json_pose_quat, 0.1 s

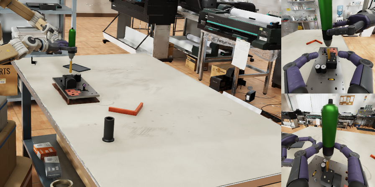R 504 -43 992, 70 70 -15, 71 -70 -1, 27, tips 0 -21 145, 0 22 146. L 478 11 947, 49 -85 -18, -87 -50 0, 48, tips 0 33 130, 0 -32 130. Base. Camera 833 -2003 1457, 2 94 -33, 100 1 8
{"right": {"position": [0.504, -0.043, 0.992], "rotation": [0.252, -0.702, -0.290, -0.599], "gripper": 0.027, "thumb": [0.000, -0.021, 0.145], "index": [0.000, 0.022, 0.146]}, "left": {"position": [0.478, 0.011, 0.947], "rotation": [0.322, 0.665, -0.382, 0.555], "gripper": 0.048, "thumb": [0.000, 0.033, 0.130], "index": [0.000, -0.032, 0.130]}, "base": [0.000, 0.000, 0.000]}

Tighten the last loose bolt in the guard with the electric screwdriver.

{"right": {"position": [0.504, -0.044, 0.992], "rotation": [0.253, -0.702, -0.289, -0.600], "gripper": 0.012, "thumb": [0.000, 0.006, 0.133], "index": [0.000, -0.018, 0.124]}, "left": {"position": [0.476, 0.015, 0.946], "rotation": [0.323, 0.665, -0.383, 0.554], "index": [0.000, -0.032, 0.131]}}
